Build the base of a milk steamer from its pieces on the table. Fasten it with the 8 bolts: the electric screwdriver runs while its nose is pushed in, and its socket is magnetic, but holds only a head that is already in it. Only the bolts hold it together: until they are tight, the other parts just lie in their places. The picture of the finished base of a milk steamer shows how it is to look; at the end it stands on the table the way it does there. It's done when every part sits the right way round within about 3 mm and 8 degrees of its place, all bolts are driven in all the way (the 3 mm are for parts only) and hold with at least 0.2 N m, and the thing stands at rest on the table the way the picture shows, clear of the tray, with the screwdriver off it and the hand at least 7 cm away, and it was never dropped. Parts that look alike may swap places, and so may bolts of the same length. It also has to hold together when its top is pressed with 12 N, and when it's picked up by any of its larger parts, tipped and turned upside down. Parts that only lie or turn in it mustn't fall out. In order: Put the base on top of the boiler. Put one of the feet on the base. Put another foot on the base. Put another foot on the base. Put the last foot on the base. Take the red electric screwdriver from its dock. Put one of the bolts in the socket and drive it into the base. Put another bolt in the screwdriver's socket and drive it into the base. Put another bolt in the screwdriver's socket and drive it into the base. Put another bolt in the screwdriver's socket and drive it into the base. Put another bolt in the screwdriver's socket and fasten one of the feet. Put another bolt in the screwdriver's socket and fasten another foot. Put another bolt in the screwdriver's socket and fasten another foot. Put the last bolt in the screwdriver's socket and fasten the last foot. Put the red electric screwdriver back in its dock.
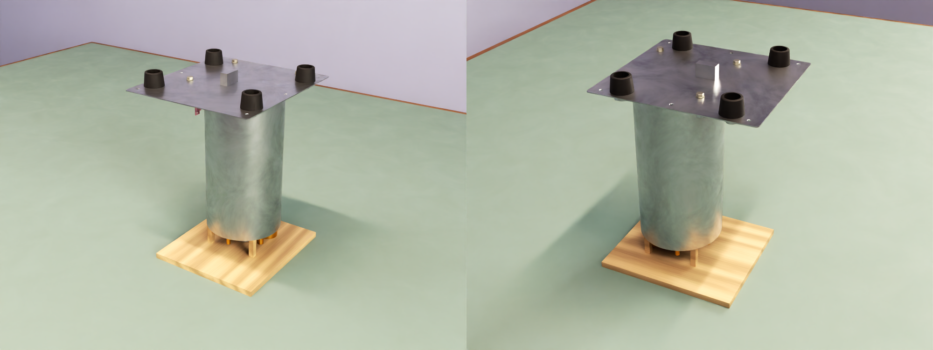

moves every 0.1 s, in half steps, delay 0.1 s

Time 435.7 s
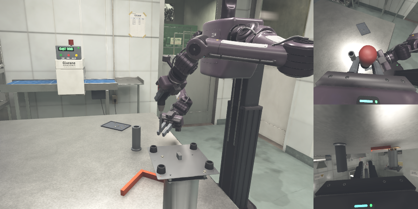C515 R510595471452533418586500450014e541557603 L508555473460573556581500558033e604507403

R506504510
R512512519 L502496500
R520522536499500496500 L500494498
R528526552497500487500 L501490488500496500500
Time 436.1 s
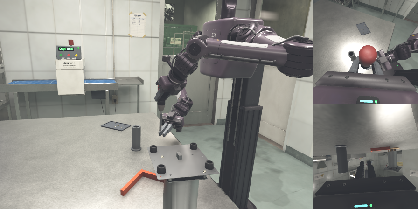C515 R512597474453533418587500450009e541557604 L508555473460573556582500558033e604507403

R539518567493502471500 L503480464500490500500
R547510577492502457500 L503470439500484500500
R553502585493504447500 L501462420500478500500
R549498586494508443500 L502460410500476500500
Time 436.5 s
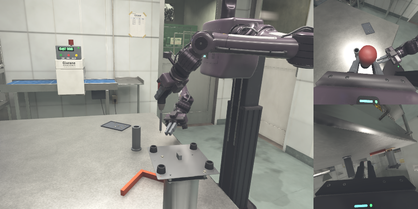C515 R521601489461540417583476449009e545553617 L508551463456573552576499565033e609500403

R531498584496512441500 L499456405500474502500
R509498580500516442500 L499456403500474500500
R479500575504522443500 L501458405500474500500
R458502570507526446500 L501458405500472502500
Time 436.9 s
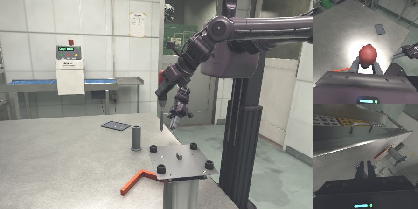C515 R526601507473553420558443442009e546542634 L508542441446573543562499579033e620485404

R446502567509528449500 L503456406498472500500
R442500566509530449500 L503454404498474500500
R442500560511532449500e468460513 L504454402500474500500
R441502554512536451500 L504454400500474500500
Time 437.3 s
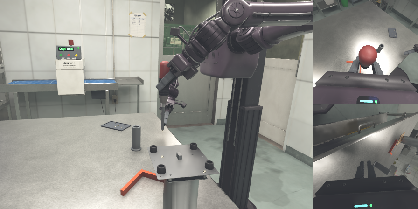C515 R514601521481567429519431430009e542531642 L508533419439573530544500590033e626476408

R438502544513540454500 L502454400500474500500
R434502535515542456500 L502454400500472502500
R432502526514542458500 L505460398498472501500
R433504521514544460500 L505466398498474500500
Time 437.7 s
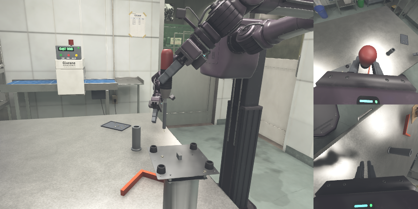C515 R500602530486580441473440424009e535527641 L508523397434573517525500597033e628474409

R434502519515548465500 L502478400500474500500
R432500518516548467500 L503490398500474500500
R434500519516548467500 L505498396500472500500
R438500518514548468500 L508504401500474500500
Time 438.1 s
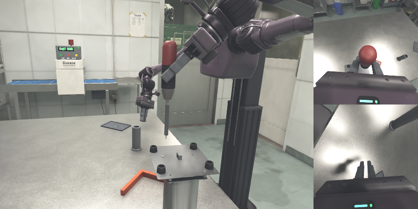C515 R484602534491589455434461436009e527530632 L509520373432573504505499600033e623477406

R444500517515546473500 L509506412498476501500e475502492
R449498516514544477500 L510504424498478501500
R446498518514546479500 L509504440498484501500
R444500519516548477500e452488445 L508514459500488500500
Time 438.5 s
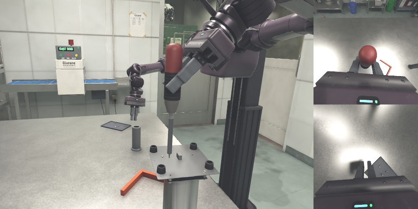C515 R472602537496594467410483461009e519531621 L510522353432573492488499599033e618478405

R447506516515544479500e449476446 L503514478
R456518512512536484500e459476451 L501514494
R473526510506524491500 L503508503498498501500
R490530508503512497500 L507504506
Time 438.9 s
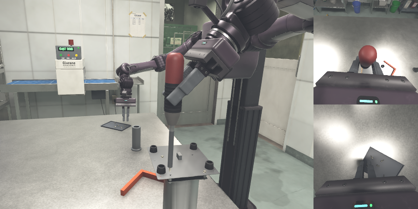C515 R461605540502597477401499489009e510527610 L510526348433573489484500599033e616477404

R501524504 L506498508500500500500
R503512503 L507496506
hold
hold
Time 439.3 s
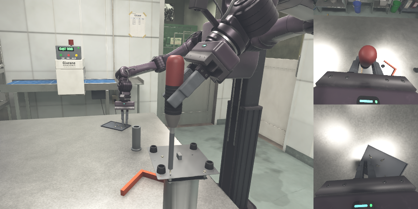C515 R460610540502597477400500492009e509528608 L510527348433573489483500599033e616478404

R501500502500500500500
hold
hold
hold
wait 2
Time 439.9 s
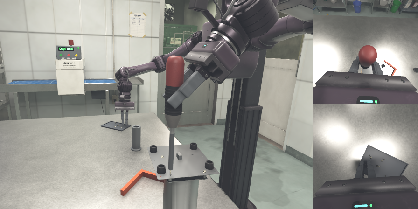C515 R460610540502597478400500492009e509528608 L510527348433573489484500599033e616478404

hold
hold
hold
hold
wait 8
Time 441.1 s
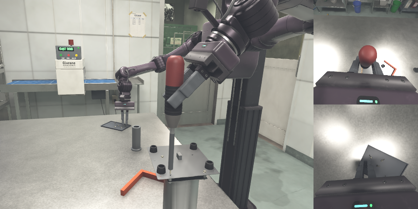C515 R460610540502597478400500492009e509528608 L510527348433573489484500599033e616478404

hold
hold
hold
hold
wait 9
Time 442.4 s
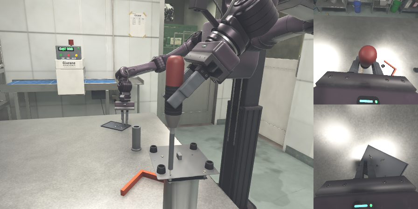C515 R460610540502597478400500492009e509528608 L510527348433573489484500599033e616478404

hold
hold
hold
hold
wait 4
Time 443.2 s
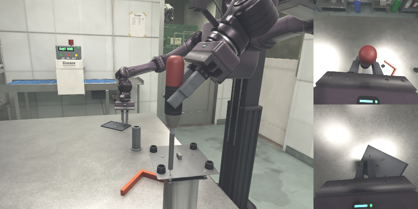C515 R460610540502597478400500492009e509528608 L510527348433573489484500599033e616478404

hold
hold
hold
hold
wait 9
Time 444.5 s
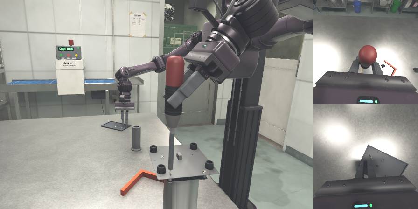C515 R460610540502597478400500492009e509528608 L510527348433573489484500599033e616478404

hold
hold
hold
L506496508
L506498508
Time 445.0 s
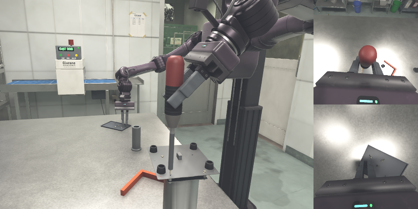C515 R460610540502597478400500492009e509528608 L510527348433573489484500599033e616478404

L506500508
L504500507
L504500507
L505500505
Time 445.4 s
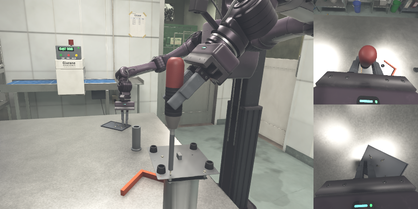C515 R460610540502597478400500492009e509528608 L510528349433573489484500599033e616479404

L505500503
hold
L505498505
L505500505
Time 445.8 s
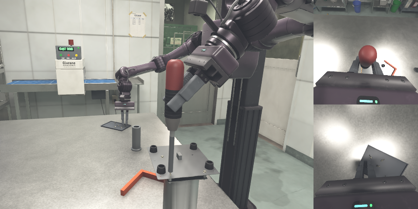C515 R460610540502597478400500492009e509528608 L510529349433573489484500599033e616479404

L505500505
L507498506
L507498506
hold
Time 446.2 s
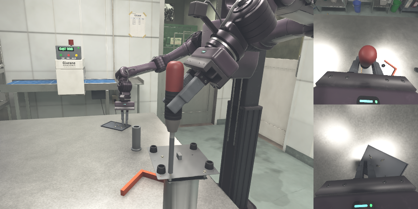C515 R460610540502597478400500492009e509528608 L510530349433573489484500599033e616480404

hold
L505496505
hold
hold
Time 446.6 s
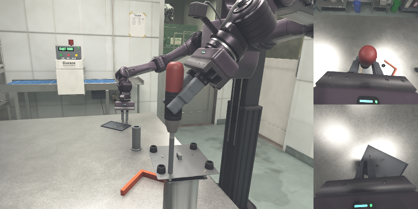C515 R460610540502597478400500492009e509528608 L510530349433573489484500599033e616480404

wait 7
L505498505
L505500505
L505502505
L505506505
L505508505
hold
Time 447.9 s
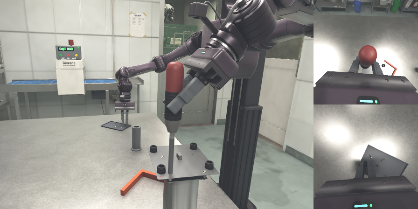C515 R460610540502597477400500492009e509528608 L510530349433573489484500599033e616480404

hold
hold
hold
hold
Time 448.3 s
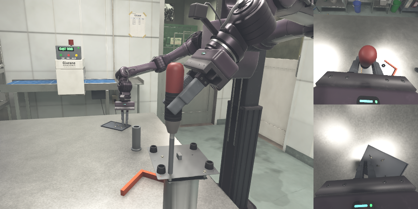C515 R460610540502597477400500492009e509528608 L510530349433573489484500599033e616480404

L505506503
hold
hold
hold
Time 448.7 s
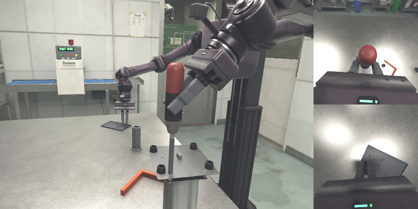C515 R460610540502597477400500492009e509528608 L510530349433573489484500599033e616481404

hold
L505506505
hold
L505508505
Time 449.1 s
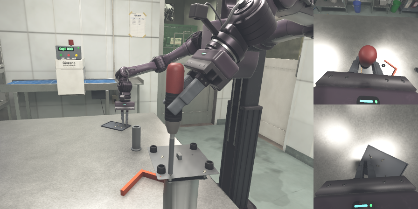C515 R460610540502597477400500492009e509528608 L510530349433573489484500599033e616481404

hold
hold
hold
hold
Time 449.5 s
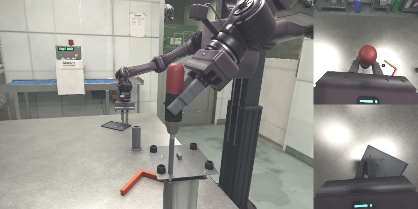C515 R460610540502597477400500492009e509528608 L510531349433573489483500599033e616481404

hold
hold
hold
L503508505
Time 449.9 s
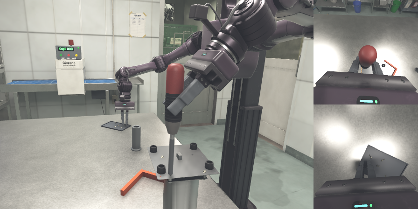C515 R460610540502597477400500492009e509528608 L510531349433573489483500599033e616481404

hold
hold
hold
hold
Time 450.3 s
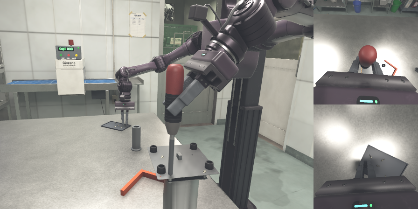C515 R460610540502597477400500492009e509528608 L510531349433573489483500599033e616481404

hold
L505506505
hold
hold
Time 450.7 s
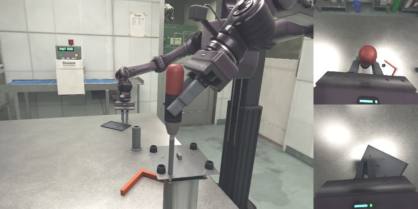C515 R460610540502597477400500492009e509528608 L510531349433573489483500599033e616481404

hold
hold
hold
hold
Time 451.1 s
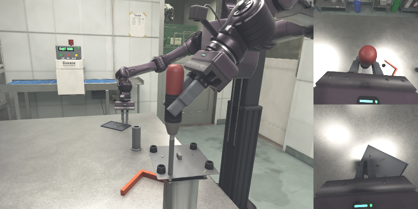C515 R460610540502597477400500492009e509528608 L510531349433573489483500599033e616481404

L505506505
hold
hold
hold
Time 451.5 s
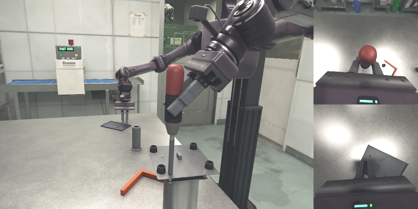C515 R460610540502597477400500492009e509528608 L510531349433573489483500599033e616481404

hold
Le497512497
hold
hold
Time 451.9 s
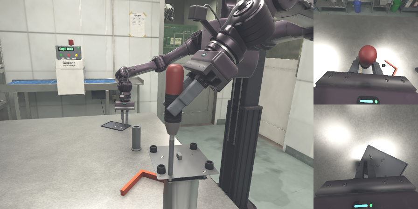C515 R460610540502597477400500492009e509528608 L510531349433573489484500599033e616482404

hold
hold
hold
L505506505
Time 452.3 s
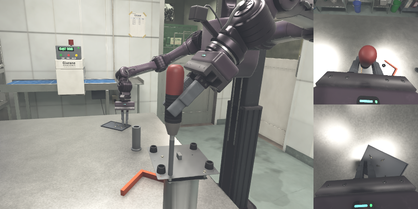C515 R460610540502597477400500492009e509527607 L510531349433573489483500599033e616483404

hold
hold
hold
hold
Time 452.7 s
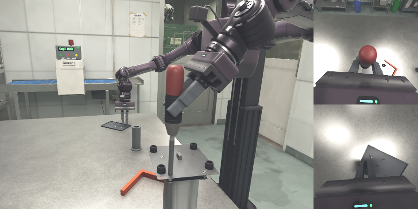C515 R460610540502597477400500492009e509527607 L510531349433573489483500599033e616483404

hold
hold
hold
hold
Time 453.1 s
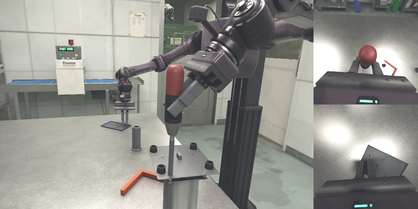C515 R460610540502597477400500492009e509527607 L510531349433573489483500599033e616483404

hold
hold
hold
hold
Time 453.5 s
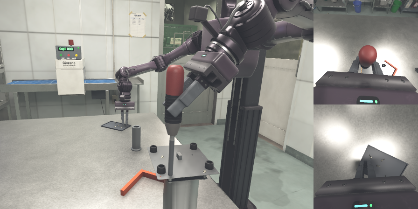C515 R460610540502597477400500492009e509527607 L510531349433573488483500598033e616483404

hold
hold
hold
hold
